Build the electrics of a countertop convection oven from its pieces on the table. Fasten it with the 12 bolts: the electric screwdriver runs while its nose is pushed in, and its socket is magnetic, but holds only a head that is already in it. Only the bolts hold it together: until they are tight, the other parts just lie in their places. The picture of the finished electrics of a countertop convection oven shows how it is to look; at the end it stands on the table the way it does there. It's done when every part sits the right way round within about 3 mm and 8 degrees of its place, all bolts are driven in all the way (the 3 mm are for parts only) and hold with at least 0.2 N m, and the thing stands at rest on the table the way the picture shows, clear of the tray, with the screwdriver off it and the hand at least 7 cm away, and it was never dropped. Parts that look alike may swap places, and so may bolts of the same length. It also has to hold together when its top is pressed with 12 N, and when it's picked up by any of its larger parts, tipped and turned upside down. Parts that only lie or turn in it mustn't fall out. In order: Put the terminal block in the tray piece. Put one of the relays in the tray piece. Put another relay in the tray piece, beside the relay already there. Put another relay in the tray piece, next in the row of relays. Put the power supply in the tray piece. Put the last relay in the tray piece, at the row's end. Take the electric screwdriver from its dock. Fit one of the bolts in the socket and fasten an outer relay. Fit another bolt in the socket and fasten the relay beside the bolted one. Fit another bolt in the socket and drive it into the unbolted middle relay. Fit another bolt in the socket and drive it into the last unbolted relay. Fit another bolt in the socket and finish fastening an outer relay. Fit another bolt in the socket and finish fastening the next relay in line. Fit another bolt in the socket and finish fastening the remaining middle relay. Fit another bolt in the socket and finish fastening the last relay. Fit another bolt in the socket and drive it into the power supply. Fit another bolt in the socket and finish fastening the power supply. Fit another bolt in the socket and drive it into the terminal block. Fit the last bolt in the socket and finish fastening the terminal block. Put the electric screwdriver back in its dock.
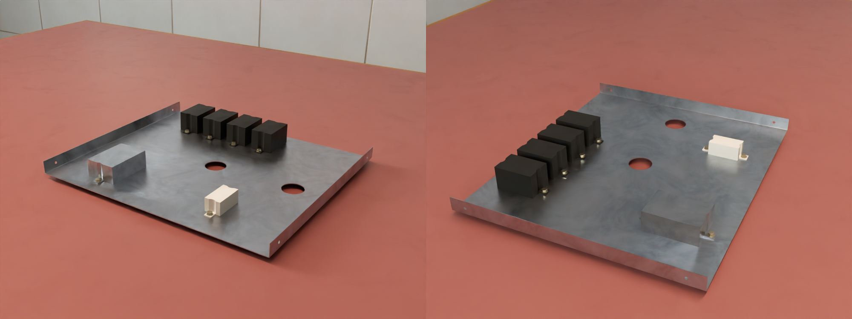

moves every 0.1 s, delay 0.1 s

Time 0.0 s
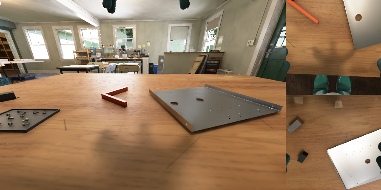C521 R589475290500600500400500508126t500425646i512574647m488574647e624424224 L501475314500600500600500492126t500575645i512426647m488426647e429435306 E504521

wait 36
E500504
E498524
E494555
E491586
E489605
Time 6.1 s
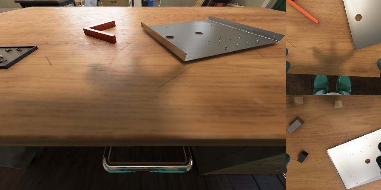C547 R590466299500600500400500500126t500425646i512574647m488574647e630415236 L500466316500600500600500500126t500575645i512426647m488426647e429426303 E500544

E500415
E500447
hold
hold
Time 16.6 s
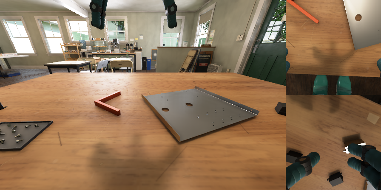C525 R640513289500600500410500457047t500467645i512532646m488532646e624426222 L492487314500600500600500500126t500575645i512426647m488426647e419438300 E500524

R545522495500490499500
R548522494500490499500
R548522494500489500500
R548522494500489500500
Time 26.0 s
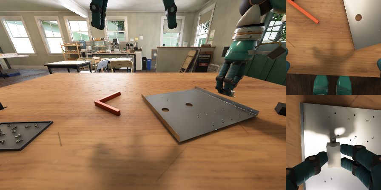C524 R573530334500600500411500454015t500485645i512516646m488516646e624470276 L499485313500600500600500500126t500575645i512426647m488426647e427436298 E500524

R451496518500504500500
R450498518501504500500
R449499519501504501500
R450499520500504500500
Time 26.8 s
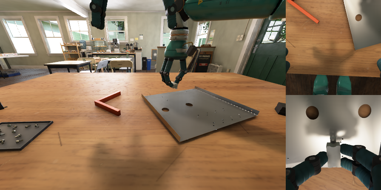C524 R532529350501600500407500464014t500485645i512516646m488516646e588475299 L499485313500600500600500500126t500575645i512426647m488426647e427436298 E500524

R485514506
R494513502
R499510500
hold
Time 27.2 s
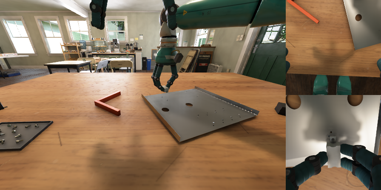C524 R526535352501600500406501465014t500485645i512516646m488516646e580477301 L499485313500600500600500500126t500575645i512426647m488426647e427436298 E500524

R501502500
R501501500500501500500
hold
hold
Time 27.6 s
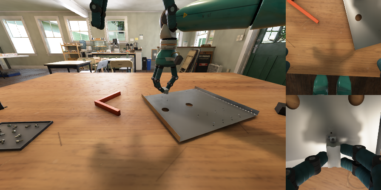C524 R526536353500600500406500466014t500485645i512516646m488516646e580478301 L499485313500600500600500500126t500575645i512426647m488426647e427436298 E500524

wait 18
R500502500
R501504500
R501505500500499501500
R501505500
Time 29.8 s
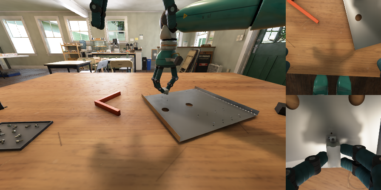C524 R526536353500600500406500466014t500485645i512516646m488516646e580478301 L499485313500600500600500500126t500575645i512426647m488426647e427436298 E500524

R500505500500500501500
R500505500
R501506500500500501500
R501507500
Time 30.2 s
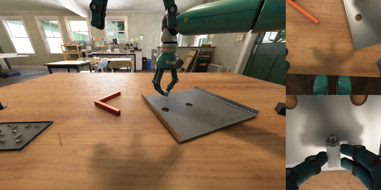C524 R526539352499600500406499465014t500485645i512516646m488516646e581480301 L499485313500600500600500500126t500575645i512426647m488426647e427436298 E500524

R502506499
R501505499
R500504500
R500504500
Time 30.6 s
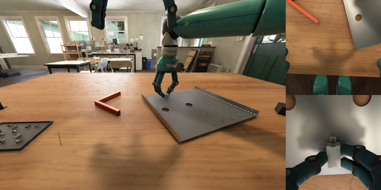C524 R527541352498600500406499465014t500485645i512516646m488516646e582481300 L499485313500600500600500500126t500575645i512426647m488426647e427436298 E500524

R500504500
R500504500
R500503499
R500502499
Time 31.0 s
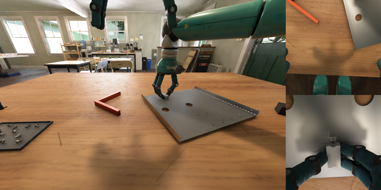C524 R527543352498600500406499465014t500485645i512516646m488516646e581482300 L499485313500600500600500500126t500575645i512426647m488426647e427436298 E500524

R500502500
R500503500
R500503500
R500504500t500508497
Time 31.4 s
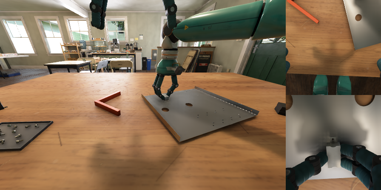C524 R527544352498600500406499465012t500486644i512515646m488515646e581482300 L499485313500600500600500500126t500575645i512426647m488426647e427436298 E500524

hold
hold
hold
hold
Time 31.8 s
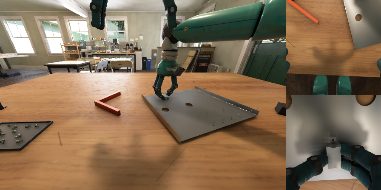C524 R527544352498600500406499465009t500488644i512514645m488514645e581482300 L499485313500600500600500500126t500575645i512426647m488426647e427436298 E500524

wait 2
Ri500495499
Rt500503499i500498499m500498499
Rt500499500i500501500m500501500
Rt500498500i500502500m500502500
Rt500497500i500503500m500503500
Rt500496500i500504500m500504500
Rt500490501i500506501m500506501
R500501500t500488502i500506501m500506501
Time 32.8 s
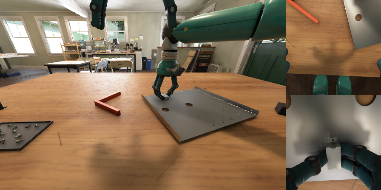C524 R527545352498600500406499465015t500485643i512517645m488517645e581483300 L499485313500600500600500500126t500575645i512426647m488426647e427436298 E500524

Rt500488502i500506501m500505501
Rt500489502i500506501
Rt500490502i500506501m500503501
R501500500t500491502i500505501m500503501
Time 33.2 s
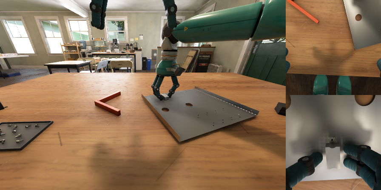C524 R527544352498600500406499465031t500474645i512523646m488523646e581482300 L499485313500600500600500500126t500575645i512426647m488426647e427436298 E500524

R501497500t500491501i500506500m500504500
R501491500t500490501i500505500m500506500
R500484501t500497500i500502500m500504500
R501480501t500499500i500505500m500507500
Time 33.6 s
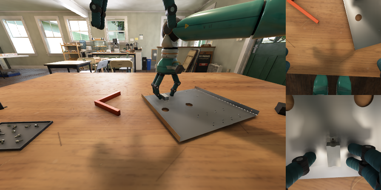C524 R527542352498600500406499465047t500464646i512530647m488528647e582482300 L499485313500600500600500500126t500575645i512426647m488426647e427436298 E500524

R501479500t500502499i500504500
R500483500t500499500i500505500m500506500
R499489500t500499500
R500494500
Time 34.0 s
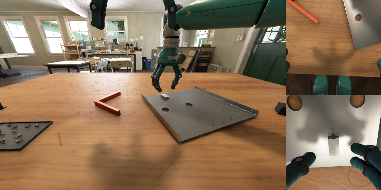C524 R527534352498600500406498465052t500464646i512534647m488534647e582478301 L499485313500600500600500500126t500575645i512426647m488426647e427436298 E500524

hold
hold
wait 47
L499501500t500499500i500501500m500501500
L495502501500499500500
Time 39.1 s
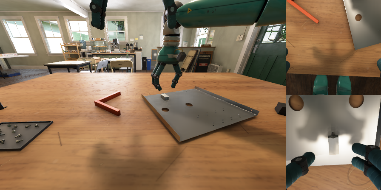C524 R527533352498600500406498465054t500464646i512535647m488535647e582477301 L499485313500600500600500500126t500575645i512426647m488426647e427436298 E500524

L488505502500497500500t500498500
L478508504500495500500t500493503i500506502m500506502
L468511505500493500500t500484505i500512504m500512504
L460513505500492500500t500473505i500521505m500521505
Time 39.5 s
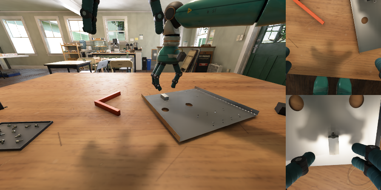C524 R527533352498600500406498465054t500464646i512535647m488535647e582477301 L492488314500600500600500506124t500570647i512430648m488430648e422438297 E500524

L455515505500491500500t500475504i500520504m500520504
L451515505500490500500t500475500i500520502m500520502
L448515505500490500500t500486499i500512500m500512500
L449516506500490500500t500487496i500511498m500511498
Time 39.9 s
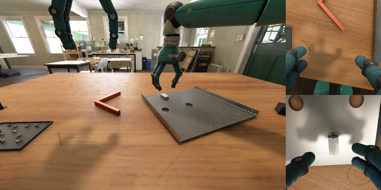C524 R527533352498600500406498465054t500464646i512535647m488535647e582477301 L472494316500600500598500520069t500539651i512454652m488454652e405442290 E500524

L451517508500490500500t500493496i500507497m500507497e467505475
L452517508500490501500t500491494i500510496m500510496
L452516508500491501500t500496496i500505497m500505497
L454516508499491500500t500507499i500496498m500496498
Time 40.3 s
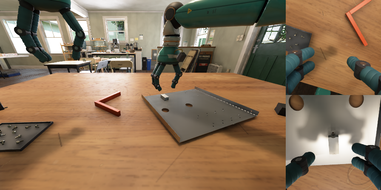C524 R527533352498600500406498465054t500464646i512535647m488535647e582477300 L450502319500600500594500534045t500528646i512465648m488465648e389445279 E500524

L455514508500490500500t500506500i500500499m500500499
L456514508500490500500t500515500i500492499m500492499
L456514507500490501500t500519500i500486499m500486499
L456515506500490501500t500519500i500484499m500484499
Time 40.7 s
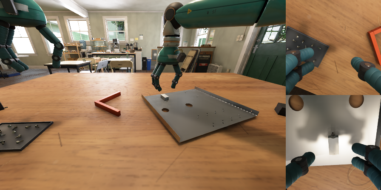C524 R527533352498600500406498465054t500464646i512535647m488535647e582477300 L431508323501600499588500547060t500538645i512461647m488461647e380448270 E500524

L456516506500491500500
L454517507500491500500
L453516507501490500500
L453516506501490501500e493499487
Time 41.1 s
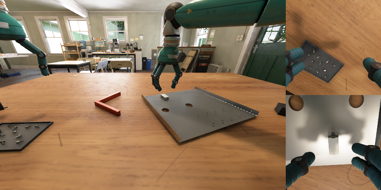C524 R527533352498600500406498465054t500464646i512535647m488535647e582477300 L411515326501600499580500560089t500554645i512448646m488448646e375449262 E500524

L453516505500490501500
L451515506500490500500
L450517506500490500500
L452516507501490500500
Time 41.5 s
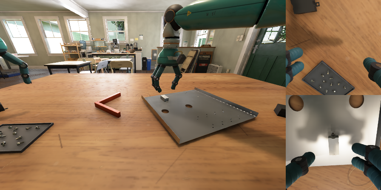C524 R527535352498600500406498465054t500464646i512535647m488535647e582478300 L390524328501600499570500571089t500554645i512448646m488448646e372451257 E500524

L455516507501491501500
L459513506500492501500
L465509504500493501500
L476507503500495500500
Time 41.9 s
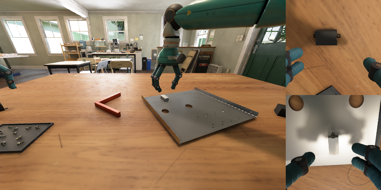C524 R527534352498600500406498465054t500464646i512535647m488535647e582477300 L371530331501600499560500580089t500554645i512448646m488448646e372455258 E500524

L486504502
L495502501501499501500
L499500500
hold
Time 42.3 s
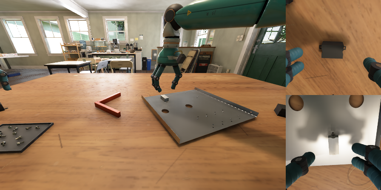C524 R527534352498600500406498465054t500464646i512535647m488535647e582477300 L366531332500600500557500582089t500554645i512448646m488448646e372457259 E500524

hold
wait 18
L500501500t500498500i500501500m500501500
L500504500
L501508500t500494500i500506500m500506500
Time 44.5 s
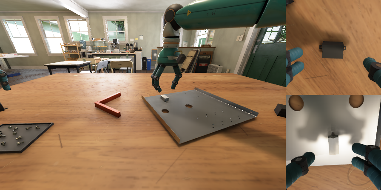C524 R527534352498600500406498465054t500464646i512535647m488535647e582477300 L365531332500600500557500582089t500553645i512448646m488448646e372456258 E500524

L501514500i500503501m500503501
L501518500499499500500t500493500i500505501m500505501
L501520500t500490500i500507501m500507501
L501520501t500494500i500504500m500504500
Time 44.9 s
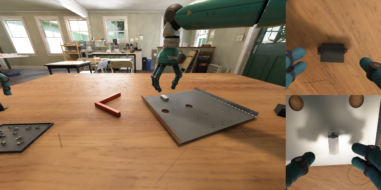C524 R527534352498600500406498465054t500464646i512535647m488535647e582477300 L366537331500600500556500583079t500547645i512452647m488452647e373459260 E500524

L501517500t500493500i500506500m500506500
L500512499t500490499i500510499m500510499
L500508499t500490499i500510499m500510499
L500505499t500505500i500499500m500499500
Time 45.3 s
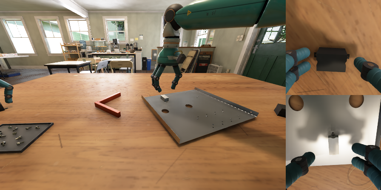C524 R527534352498600500406498465054t500464646i512535647m488535647e582477300 L366544331500600499556500583061t500538645i512460647m488460647e373462261 E500524

hold
L500501500
Lt500493500i500506500m500506500
Lt500488500i500512500m500512500
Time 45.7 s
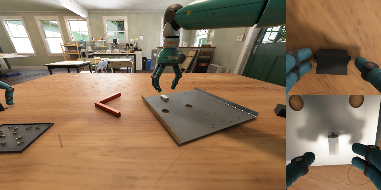C524 R527534352498600500406498465054t500464646i512535647m488535647e582477300 L366545331500600499556500583065t500541645i512460647m488460647e373462261 E500524

Lt500488500i500512500m500512500
Lt500493500
Lt500496499i500503499m500503499
Lt500493498i500505498m500505498
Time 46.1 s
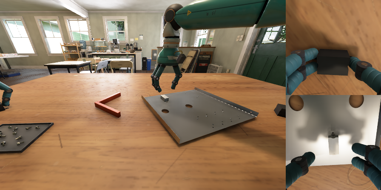C524 R527534352498600500406498465054t500464646i512535647m488535647e582477300 L366545331500600499556500583042t500530645i512471647m488470647e373462261 E500524

Lt500489497i500508498m500508498
hold
Lt500490498i500508499m500508499
Li500509499
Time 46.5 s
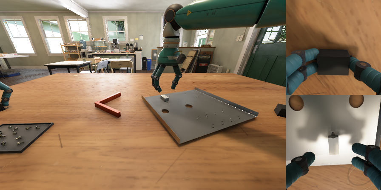C524 R527534352498600500406498465054t500464646i512535647m488535647e582477300 L366545331500600499556500583039t500528645i512471646m488472646e373462261 E500524

hold
hold
Lt500490497
Li500508498
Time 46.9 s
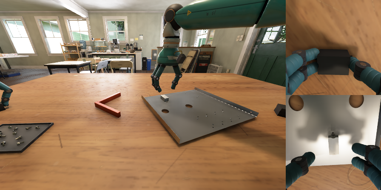C524 R527534352498600500406498465054t500464646i512535647m488535647e582477300 L366545331500600499556500583039t500528645i512472647m488472646e373462261 E500524

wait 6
L500499500
L500496499
L501492499
L500485499
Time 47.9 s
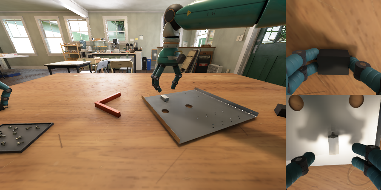C524 R527534352498600500406498465054t500464646i512535647m488535647e582477300 L366544331500600499556500583039t500528645i512472647m488472647e373462261 E500524

L500479499
L505476500500498500500
L513476501500496499500
L523482502500493499500
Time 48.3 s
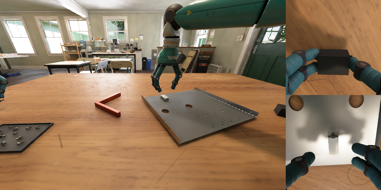C524 R527534352498600500406498465054t500464646i512535647m488535647e582477300 L368535331500600500555500584039t500528645i512472647m488472647e372458259 E500524

L533489503500491500500
L542494503500489500500
L548495504500487500500
L551497504500486500500e507497512
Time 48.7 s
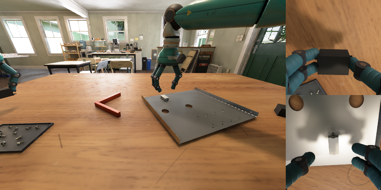C524 R527534352498600500406498465054t500464646i512535647m488535647e582477300 L383531332500600500542500591039t500528645i512472647m488472647e373456259 E500524

L551497503500486500500
L550495502500486499500
L549495500499486499500
L549494500499486500500i500509498
